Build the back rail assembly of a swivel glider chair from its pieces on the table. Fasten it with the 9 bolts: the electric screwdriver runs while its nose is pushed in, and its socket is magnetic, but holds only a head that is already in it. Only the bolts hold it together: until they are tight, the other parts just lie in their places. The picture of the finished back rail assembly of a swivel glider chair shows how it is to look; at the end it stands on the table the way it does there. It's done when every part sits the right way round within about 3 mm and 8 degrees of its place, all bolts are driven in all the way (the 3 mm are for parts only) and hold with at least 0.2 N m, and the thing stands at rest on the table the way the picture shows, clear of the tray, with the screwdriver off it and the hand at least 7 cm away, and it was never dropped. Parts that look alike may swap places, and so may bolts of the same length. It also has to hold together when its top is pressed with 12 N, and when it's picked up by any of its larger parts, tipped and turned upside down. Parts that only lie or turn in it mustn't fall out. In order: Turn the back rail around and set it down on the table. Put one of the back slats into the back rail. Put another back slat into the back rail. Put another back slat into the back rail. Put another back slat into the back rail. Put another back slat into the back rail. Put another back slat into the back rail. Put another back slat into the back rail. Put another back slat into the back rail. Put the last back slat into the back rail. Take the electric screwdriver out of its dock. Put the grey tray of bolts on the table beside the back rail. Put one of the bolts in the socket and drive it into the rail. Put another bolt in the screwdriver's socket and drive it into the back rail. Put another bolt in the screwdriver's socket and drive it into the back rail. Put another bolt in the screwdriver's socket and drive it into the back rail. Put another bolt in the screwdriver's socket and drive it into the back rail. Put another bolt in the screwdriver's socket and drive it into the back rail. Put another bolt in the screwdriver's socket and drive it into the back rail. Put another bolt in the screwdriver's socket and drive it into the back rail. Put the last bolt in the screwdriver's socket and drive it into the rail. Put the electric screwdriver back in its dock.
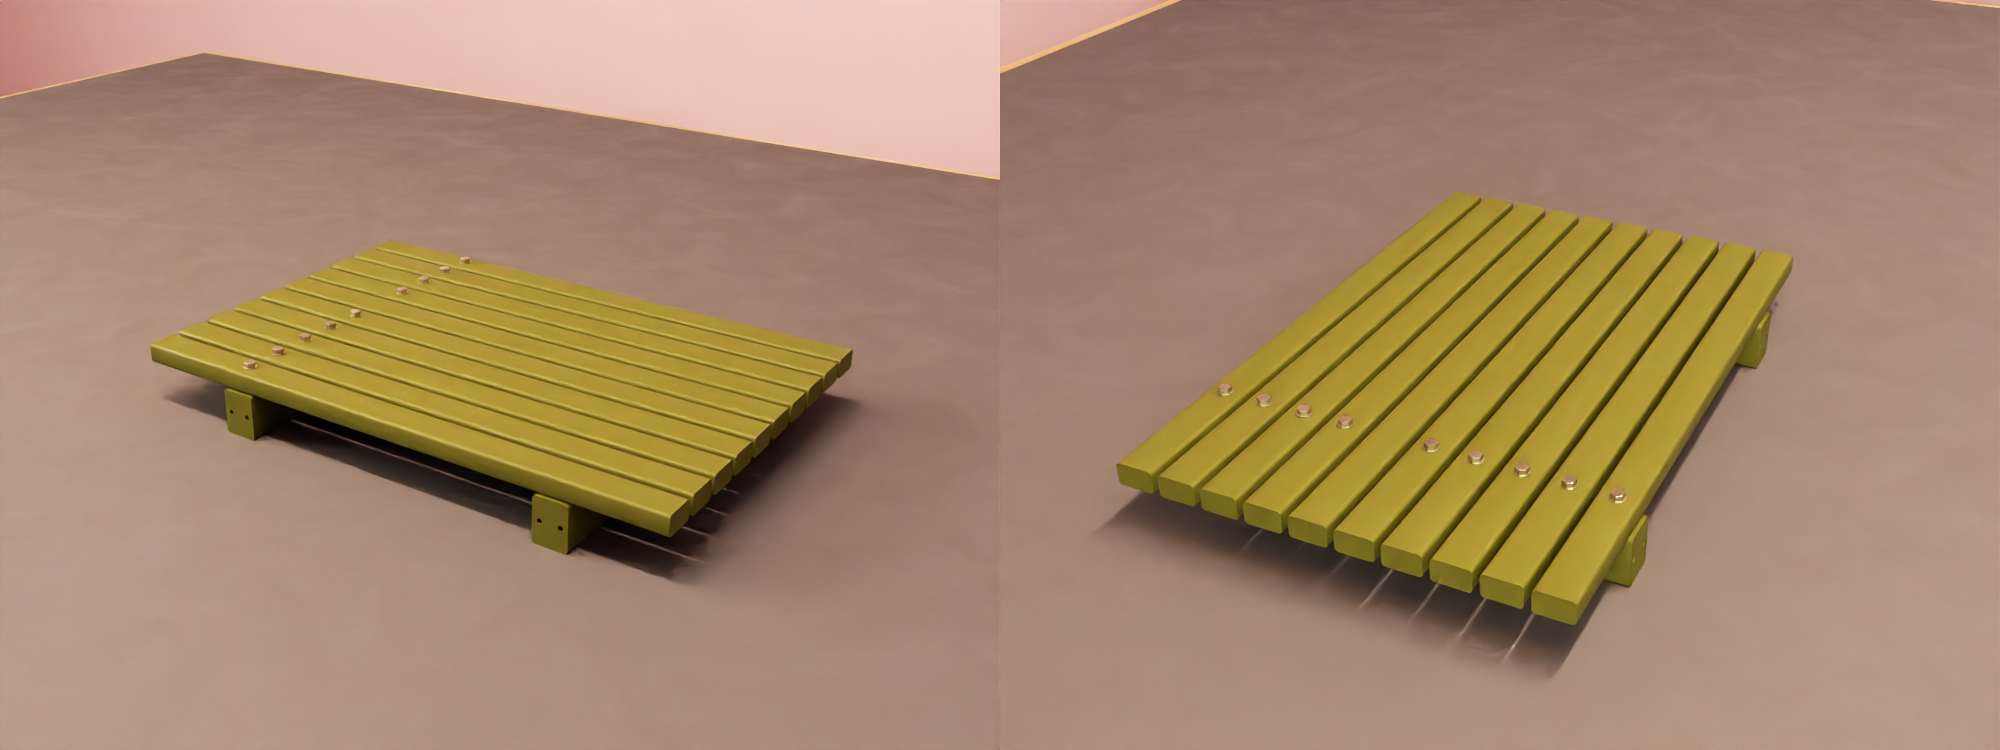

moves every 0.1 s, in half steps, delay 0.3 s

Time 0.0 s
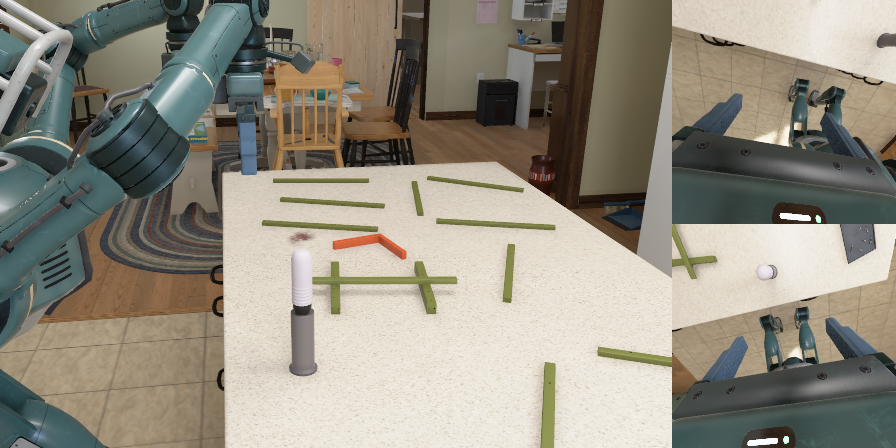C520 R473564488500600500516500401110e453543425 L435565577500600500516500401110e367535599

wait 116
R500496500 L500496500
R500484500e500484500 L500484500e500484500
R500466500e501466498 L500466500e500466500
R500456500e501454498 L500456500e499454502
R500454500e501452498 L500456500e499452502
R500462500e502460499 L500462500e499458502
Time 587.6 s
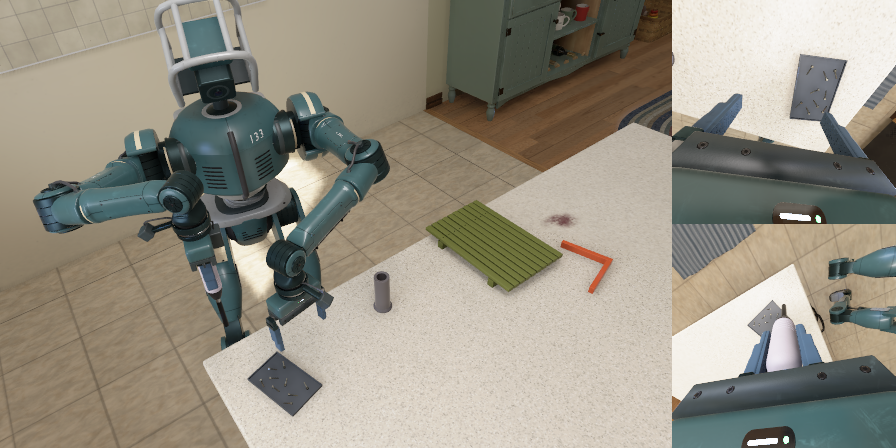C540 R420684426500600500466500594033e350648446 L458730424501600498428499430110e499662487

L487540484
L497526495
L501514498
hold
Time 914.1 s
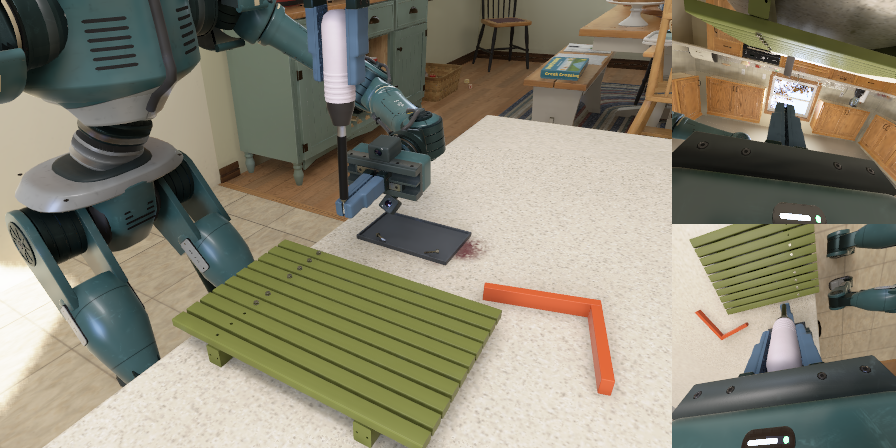C529 R499533385500600500418500557033e435495350 L499572385443512419582500442002e513562503

L500486500
L497488499
hold
L499496498
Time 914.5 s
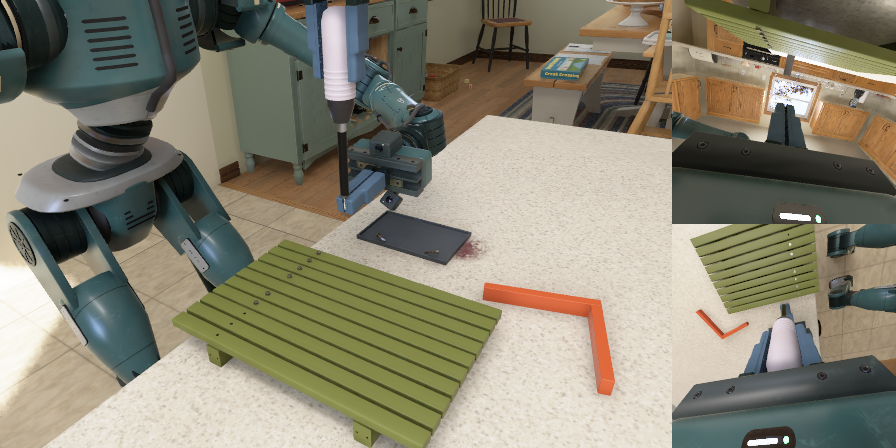C529 R499532385501600500418500557033e435495350 L499570385443513419582500442002e513561503

L500504500
L500506500
hold
hold
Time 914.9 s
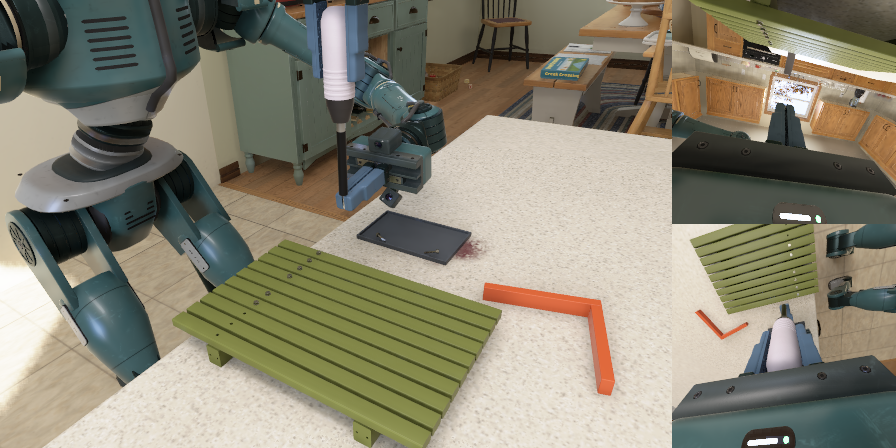C529 R499532385500600500418500557033e435495350 L499569385443513419582500442001e514561503

hold
hold
hold
hold
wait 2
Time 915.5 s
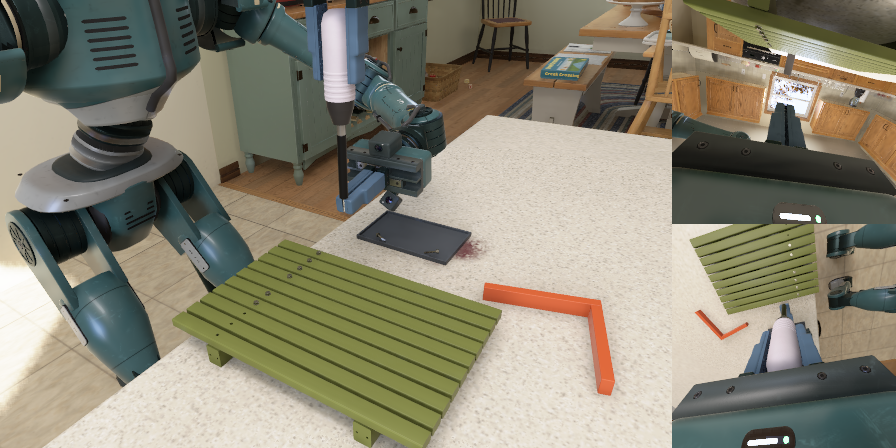C529 R499533385500600500418500557033e435495350 L499570385443512419582500442002e513562503

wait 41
L500498500500500500515
L500498500500500500510
hold
hold
L502500503
L509502511
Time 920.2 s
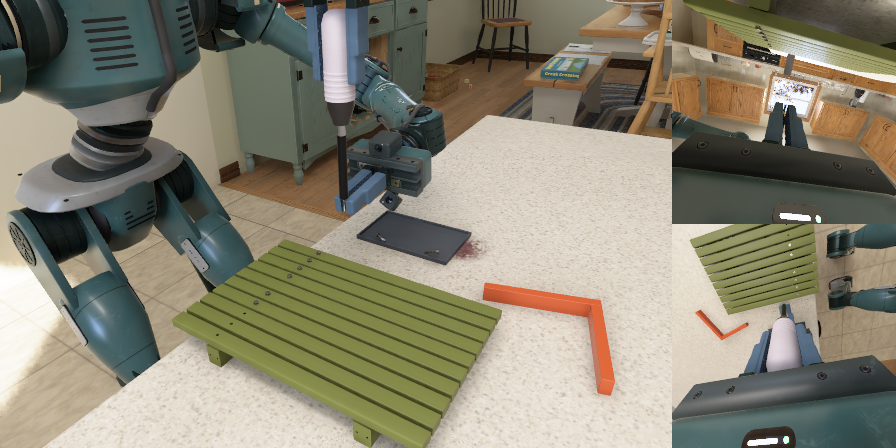C529 R499533385501600500418501557033e435495350 L499570385443512419582500442010e513562503

L514506520500500496500
R497498499 L518508527498502485500
R489500493 L516510528498506469504
R474506483 L512512521498510453500
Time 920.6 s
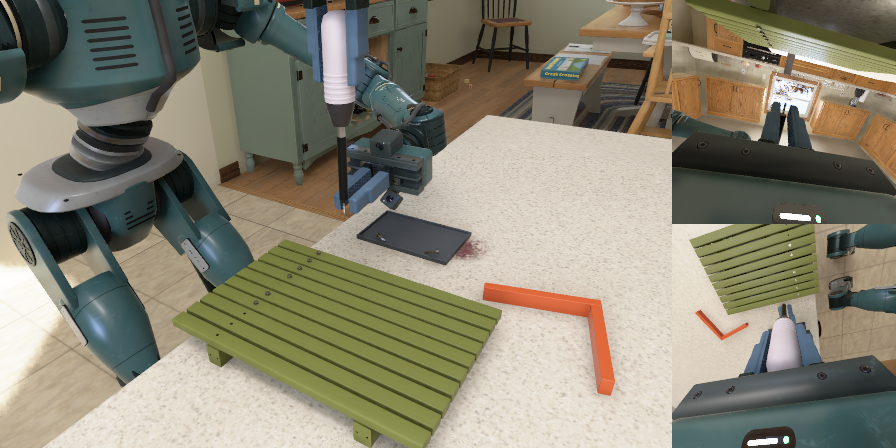C529 R499533385500600500418500557033e435495349 L500570386443512419582500442012e513562503

R458514471 L509516516498514444500
R442520459 L508516514499518441497
R432524454 L509516516499522438500
R429528453 L506516515500524440500
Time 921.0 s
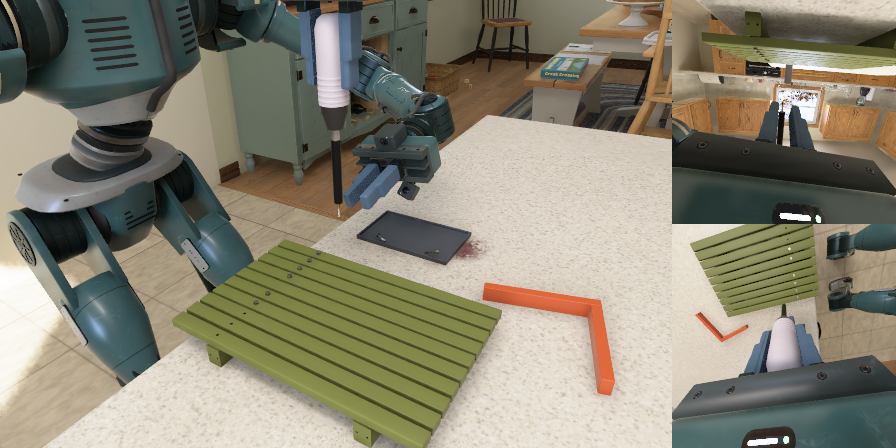C529 R496534383500600500418500557033e432496347 L503572391444524421577481439016e515558507

R429530453 L508516514501528442500
R431528452 L509516516502532443500
R441528458 L509514516502534443500
R455530470 L509514516503536445500
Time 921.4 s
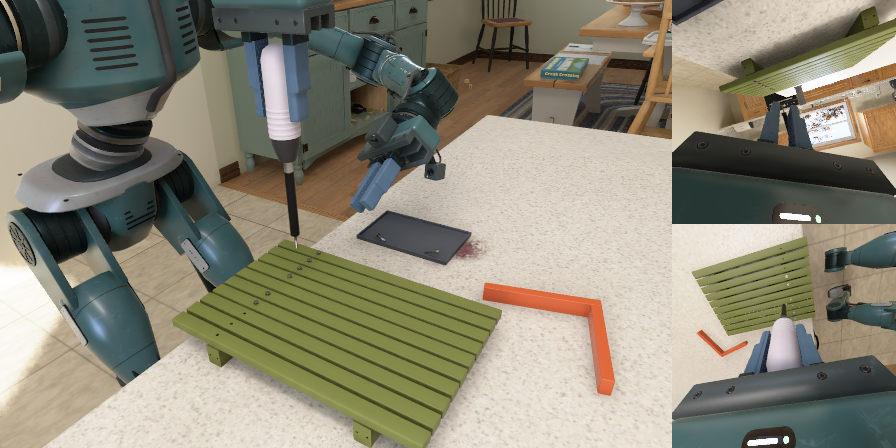C529 R482540374501600500418501557033e419500336 L505576394449549429550450429013e519551507

R471526482 L509514516507540448500
R485518490 L510514517509542451500
R495510496 L510512517509544456500e511468475
R499504498 L510510517510546457500
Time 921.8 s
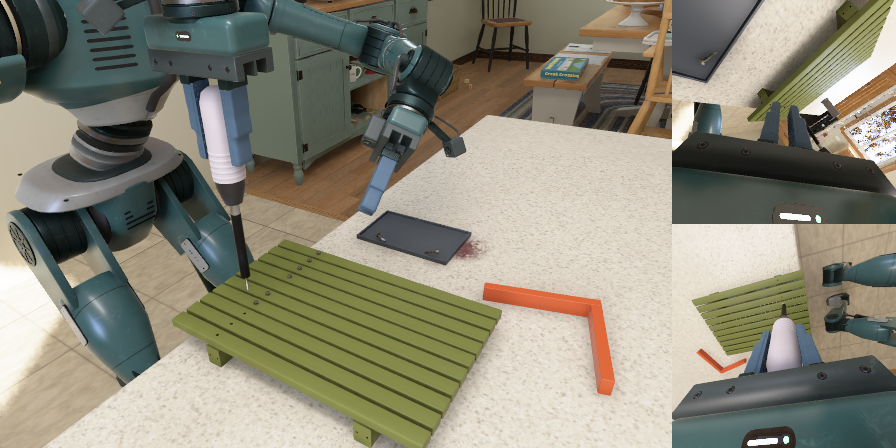C529 R469547365501600500418501557033e404505329 L507579398458570442505439421013e522545504

L510510517513546458500
L508512518515548462500
L508510518517552465500
L510510517519552469500
